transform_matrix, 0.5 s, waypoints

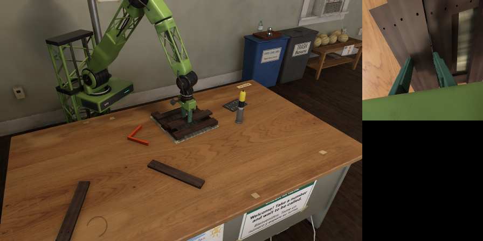R 752 -9 74, 0 0 -100, -88 47 0, 47. Base. Camera 1326 -1065 876, -42 72 -56, 87 50 -1
matrix: -0.467 -0.884 0.001 0.752 -0.884 0.467 -0.003 -0.009 0.003 -0.002 -1.000 0.074; gripper: 0.047
base: 0.000 0.000 0.000

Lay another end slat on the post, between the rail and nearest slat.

matrix: -0.469 -0.883 0.000 0.752 -0.883 0.469 -0.002 -0.008 0.002 -0.001 -1.000 0.069; gripper: 0.037
base: 0.000 0.000 0.001
